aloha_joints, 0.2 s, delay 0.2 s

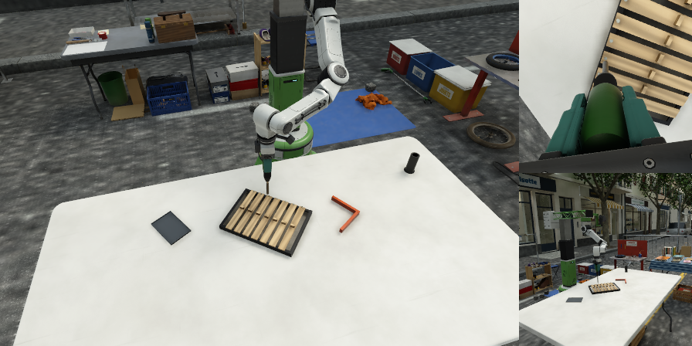R joints 4 58 71 60 -53 -88 41, 780 -362 207, 0 0 -100, 98 -18 0, 37. Torso joints 612. Base. Camera 1681 -600 1032, -71 16 -68, 25 97 -3
[0.078, 1.005, 1.246, 1.054, -0.927, -1.540, 0.710, 0.40, 0.612, 0.000, 0.000, 0.000]

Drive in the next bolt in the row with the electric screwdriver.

[0.071, 1.001, 1.248, 1.055, -0.924, -1.536, 0.715, 0.00, 0.612, 0.000, 0.000, 0.000]
